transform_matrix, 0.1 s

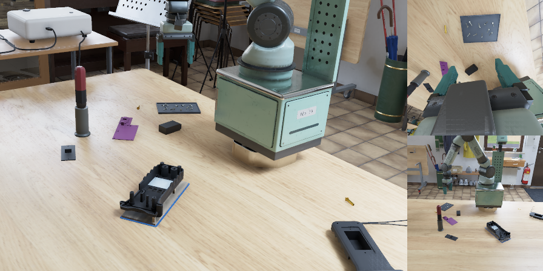R 55 -383 956, 0 1 -100, -93 36 0, 90. Camera 1019 914 1405, -59 -70 -40, -78 63 6
matrix: -0.361 -0.933 0.001 0.055 -0.933 0.361 0.006 -0.383 -0.006 0.001 -1.000 0.956; gripper: 0.090

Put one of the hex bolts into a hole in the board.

matrix: -0.425 -0.905 0.002 0.033 -0.905 0.425 0.006 -0.393 -0.006 0.001 -1.000 0.911
